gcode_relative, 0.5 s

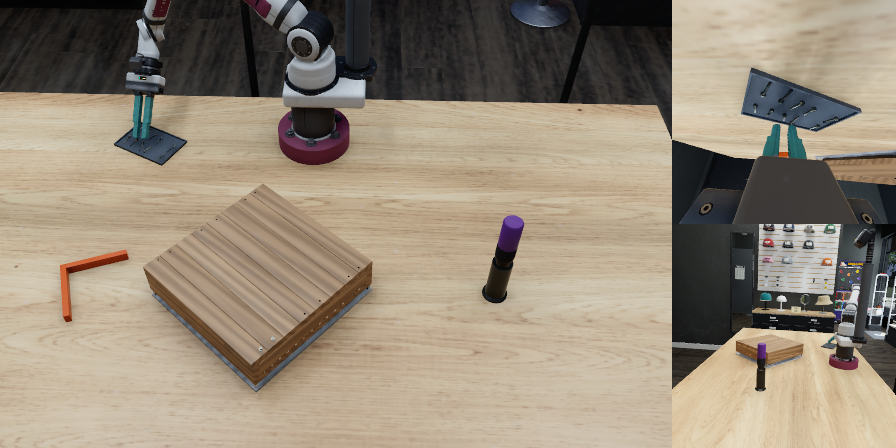R 28 -410 37, 70 -9 -71, 12 99 0, 10. Camera 1241 123 1080, -67 -4 -74, -5 100 -1

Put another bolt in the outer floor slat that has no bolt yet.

G91 G1 X-0.4 Y-0.7 Z-16.0 A0.0 B0.0 C-0.5 S10.2
